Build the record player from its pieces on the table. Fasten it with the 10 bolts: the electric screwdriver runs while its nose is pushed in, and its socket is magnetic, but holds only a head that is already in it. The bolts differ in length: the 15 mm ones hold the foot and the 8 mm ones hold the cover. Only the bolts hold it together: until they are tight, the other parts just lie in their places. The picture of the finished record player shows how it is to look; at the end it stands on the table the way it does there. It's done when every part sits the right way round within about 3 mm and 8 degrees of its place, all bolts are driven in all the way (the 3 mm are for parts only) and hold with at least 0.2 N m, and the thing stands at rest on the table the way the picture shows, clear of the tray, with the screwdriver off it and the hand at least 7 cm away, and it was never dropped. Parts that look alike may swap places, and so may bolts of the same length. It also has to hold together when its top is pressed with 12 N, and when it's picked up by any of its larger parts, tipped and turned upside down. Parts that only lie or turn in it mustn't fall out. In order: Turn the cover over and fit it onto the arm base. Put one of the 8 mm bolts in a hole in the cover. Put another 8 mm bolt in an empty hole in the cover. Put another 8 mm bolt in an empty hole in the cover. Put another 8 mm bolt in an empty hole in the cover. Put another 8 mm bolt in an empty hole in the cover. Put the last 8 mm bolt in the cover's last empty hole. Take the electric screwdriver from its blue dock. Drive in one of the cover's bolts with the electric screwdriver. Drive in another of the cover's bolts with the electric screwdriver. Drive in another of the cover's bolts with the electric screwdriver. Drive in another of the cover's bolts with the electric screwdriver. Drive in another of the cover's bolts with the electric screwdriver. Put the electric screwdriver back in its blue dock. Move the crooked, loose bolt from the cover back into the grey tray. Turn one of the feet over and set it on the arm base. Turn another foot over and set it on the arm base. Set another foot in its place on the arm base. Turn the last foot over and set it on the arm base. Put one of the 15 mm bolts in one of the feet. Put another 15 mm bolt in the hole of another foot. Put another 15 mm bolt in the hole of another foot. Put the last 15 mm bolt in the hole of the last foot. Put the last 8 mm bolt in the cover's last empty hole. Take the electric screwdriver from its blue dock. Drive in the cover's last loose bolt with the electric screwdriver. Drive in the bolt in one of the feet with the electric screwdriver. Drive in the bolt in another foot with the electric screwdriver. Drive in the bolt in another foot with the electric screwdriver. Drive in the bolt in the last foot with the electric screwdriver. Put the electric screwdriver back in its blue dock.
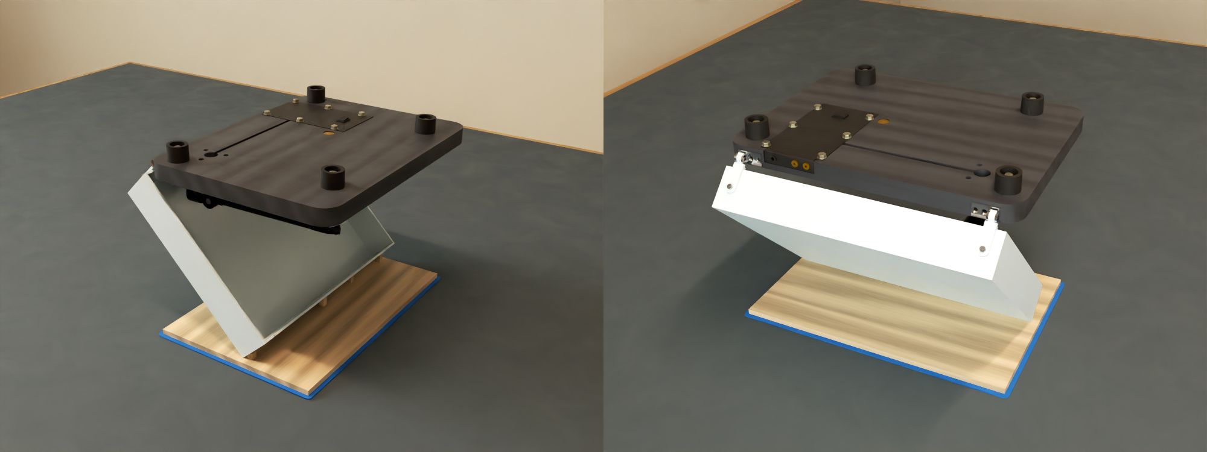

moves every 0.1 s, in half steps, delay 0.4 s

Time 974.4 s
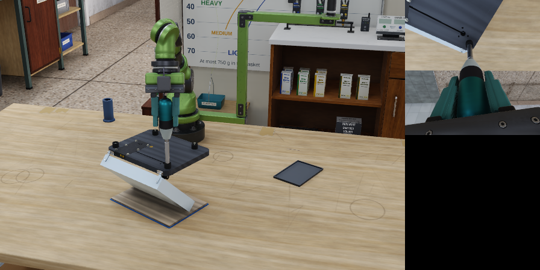C523 R471638580499595470600500497039e469603673

hold
hold
hold
hold
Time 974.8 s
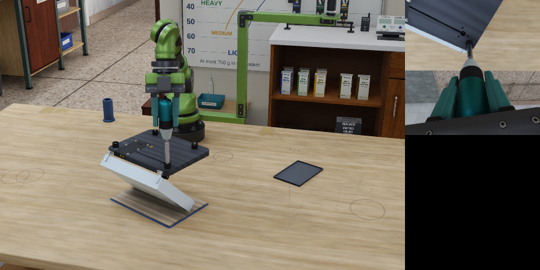C523 R471638580499595470600500497039e469603673

hold
hold
hold
hold
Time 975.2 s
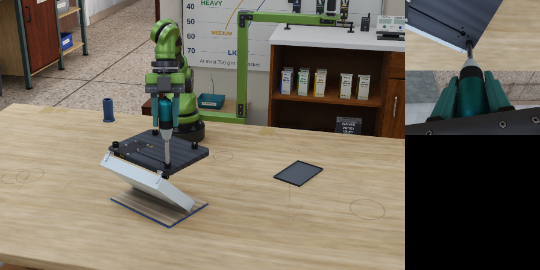C523 R471638580499595470600500497039e469603673

hold
R500508500
hold
R500508500
